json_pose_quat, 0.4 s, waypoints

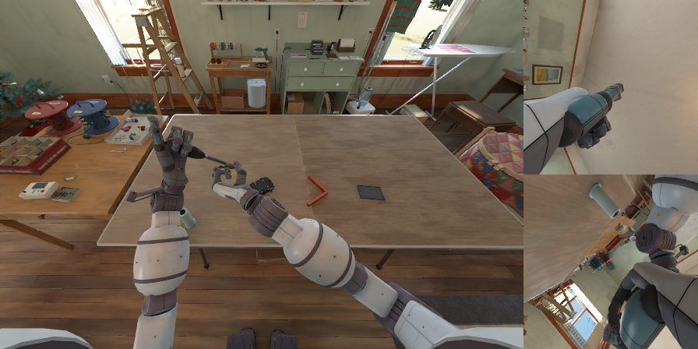R 585 119 1047, 98 13 15, -9 96 -25, 0, tips 25 51 133, 28 66 135, 9 55 83. L 494 185 1219, -29 -64 71, -91 -4 -41, 0, tips 87 -116 98, 31 -57 101, 7 -51 92. Base. Head 0 50. Camera 161 0 1491, 64 0 -77, 0 -100 0
{"right": {"position": [0.585, 0.119, 1.047], "rotation": [0.757, -0.126, 0.640, -0.045], "gripper": 0.000, "thumb": [0.025, 0.051, 0.133], "index": [0.028, 0.066, 0.135], "middle": [0.009, 0.055, 0.083]}, "left": {"position": [0.494, 0.185, 1.219], "rotation": [0.587, 0.099, -0.368, 0.714], "gripper": 0.000, "thumb": [0.087, -0.116, 0.098], "index": [0.031, -0.057, 0.101], "middle": [0.007, -0.051, 0.092]}, "base": [0.000, 0.000, 0.000], "head": [0.000, 0.874]}

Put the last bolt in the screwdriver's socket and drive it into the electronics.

{"right": {"position": [0.583, 0.123, 1.052], "rotation": [0.756, -0.127, 0.640, -0.046], "thumb": [0.026, 0.054, 0.131], "index": [0.028, 0.065, 0.135], "middle": [0.009, 0.055, 0.082]}, "left": {"rotation": [0.586, 0.098, -0.370, 0.714], "thumb": [0.083, -0.118, 0.099], "index": [0.032, -0.057, 0.097], "middle": [0.007, -0.052, 0.088]}, "head": [0.002, 0.876]}
